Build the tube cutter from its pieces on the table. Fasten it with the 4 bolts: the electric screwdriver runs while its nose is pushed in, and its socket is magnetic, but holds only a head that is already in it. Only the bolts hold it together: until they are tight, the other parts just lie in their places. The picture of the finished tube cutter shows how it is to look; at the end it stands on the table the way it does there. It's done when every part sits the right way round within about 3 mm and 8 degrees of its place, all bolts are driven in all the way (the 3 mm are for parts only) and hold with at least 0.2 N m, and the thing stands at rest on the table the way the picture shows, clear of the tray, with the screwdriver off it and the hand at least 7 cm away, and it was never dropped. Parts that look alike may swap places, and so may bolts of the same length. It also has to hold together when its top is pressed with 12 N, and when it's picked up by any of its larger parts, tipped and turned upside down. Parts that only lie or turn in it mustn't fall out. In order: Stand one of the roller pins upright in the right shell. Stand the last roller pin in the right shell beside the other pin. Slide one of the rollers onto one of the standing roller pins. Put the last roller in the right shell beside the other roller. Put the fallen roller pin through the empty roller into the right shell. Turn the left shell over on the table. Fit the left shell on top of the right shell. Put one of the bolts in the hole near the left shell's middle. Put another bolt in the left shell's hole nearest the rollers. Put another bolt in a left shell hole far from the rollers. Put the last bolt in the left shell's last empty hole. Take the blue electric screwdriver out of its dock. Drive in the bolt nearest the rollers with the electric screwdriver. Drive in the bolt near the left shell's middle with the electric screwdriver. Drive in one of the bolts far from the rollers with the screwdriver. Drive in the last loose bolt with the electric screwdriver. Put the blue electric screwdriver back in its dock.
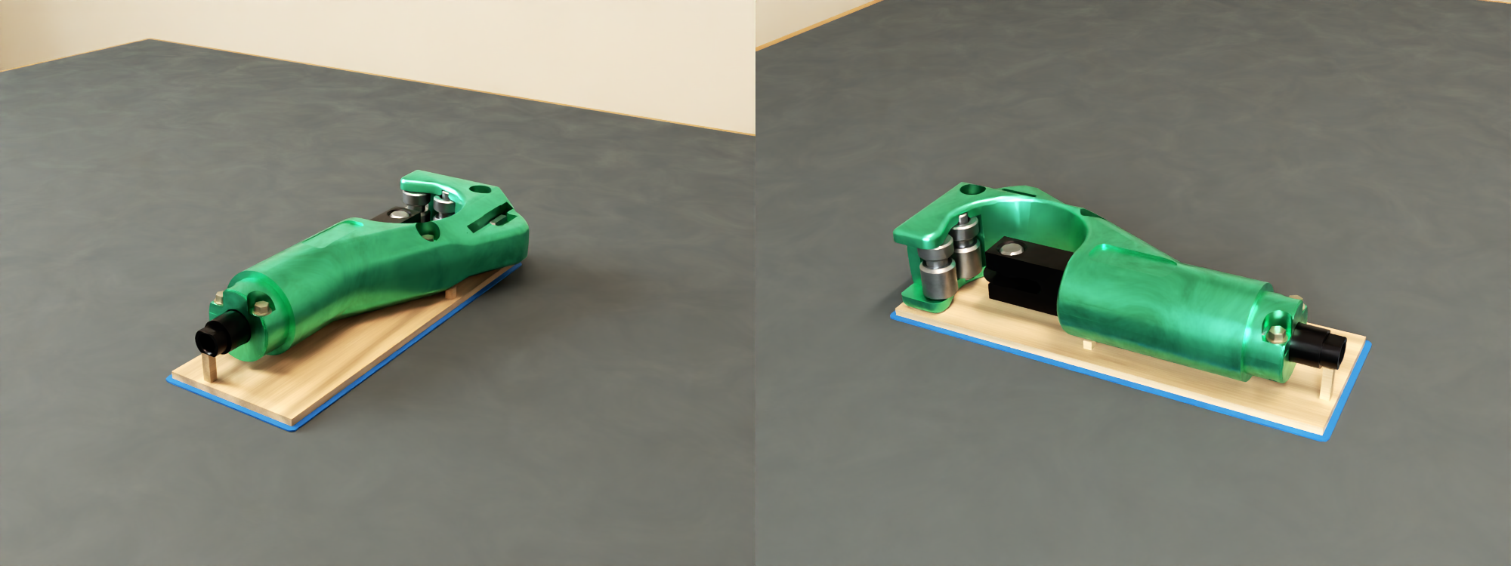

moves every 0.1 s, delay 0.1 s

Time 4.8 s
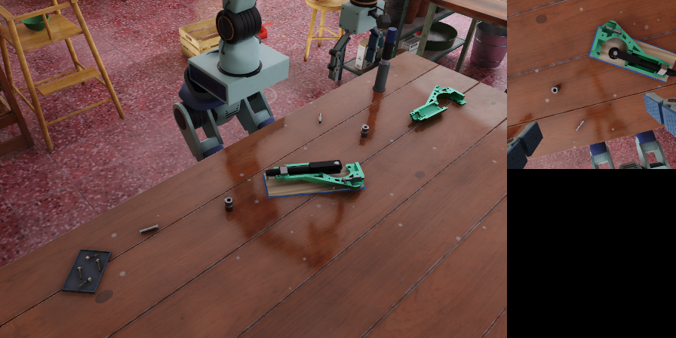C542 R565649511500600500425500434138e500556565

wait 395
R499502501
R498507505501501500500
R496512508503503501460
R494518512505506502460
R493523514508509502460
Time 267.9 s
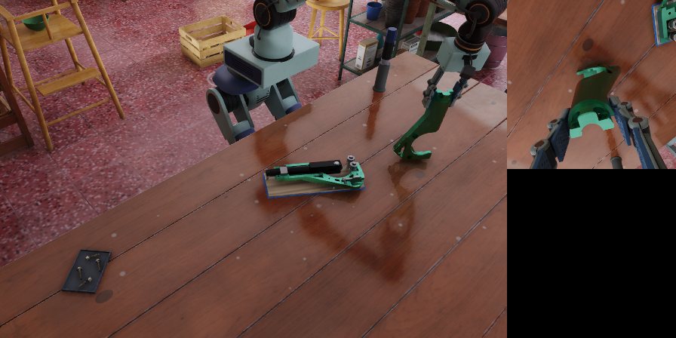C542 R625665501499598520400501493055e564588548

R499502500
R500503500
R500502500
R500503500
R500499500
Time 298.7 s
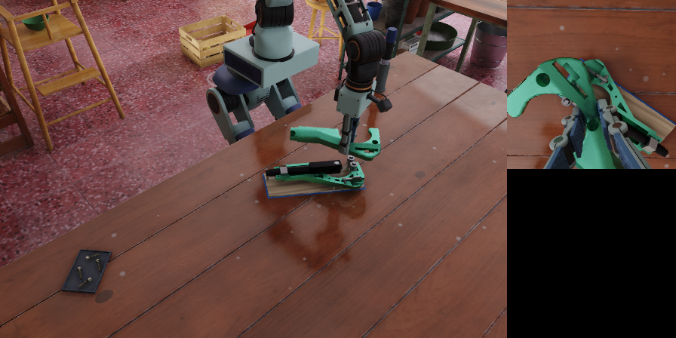C542 R560687476500600501452501412021e528574545

R488510486499487500500
R490513489499489500500
R494516495500493500500
R498516498e496509490
R500513500
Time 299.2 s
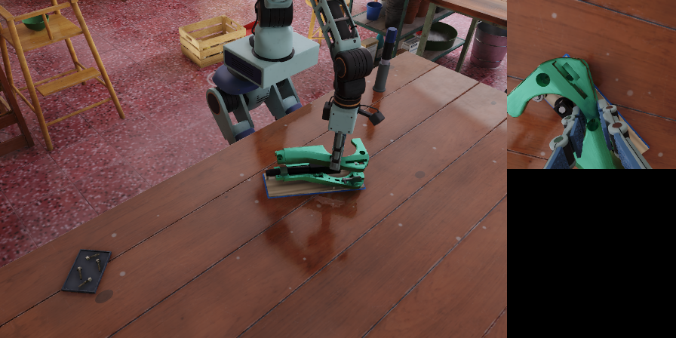C542 R555694470500600500470501405021e525579539

R500509501
R500504501
hold
hold
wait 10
R500498500501499501500
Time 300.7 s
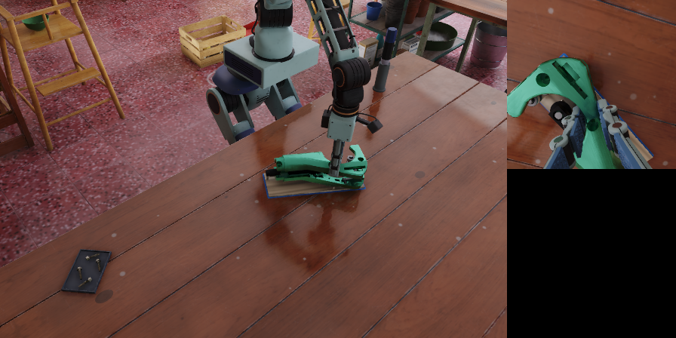C542 R555698470500600500470500405021e525580538

hold
R500499500
hold
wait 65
R499500500502501500500
R499502500504501501500
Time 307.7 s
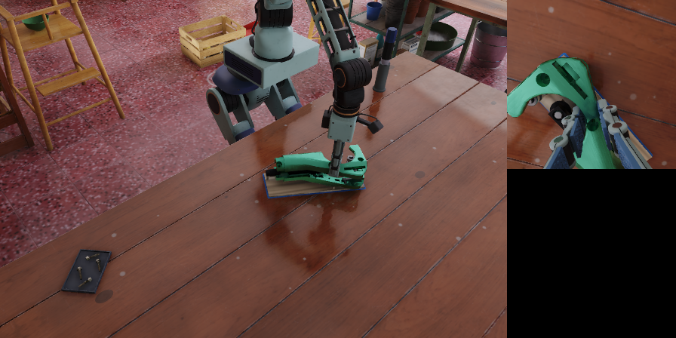C542 R555698470499600501471501404021e526580538

R499503500
R500503500
R500503501
R501503500
R502503501
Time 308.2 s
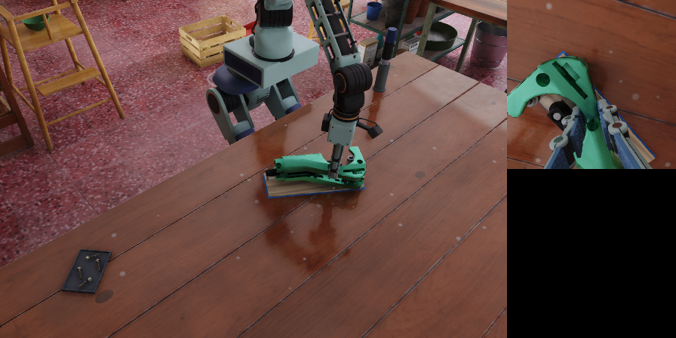C542 R555700470499600504470504405021e526583536

R502502501
R500500500
R498499498
R497499499
R498499501
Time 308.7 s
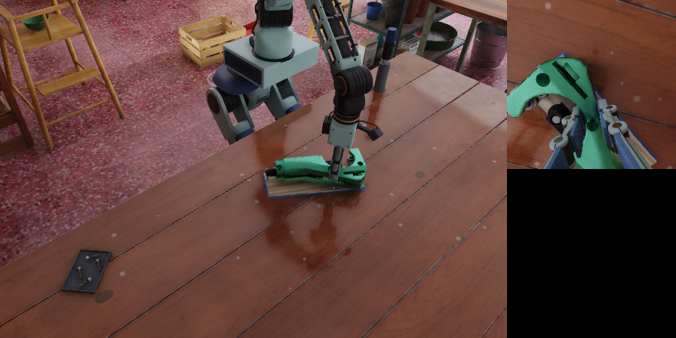C542 R555702470499600504470504405021e526583535

R500499503
R501499502
R502499501
R502500499
R501500498
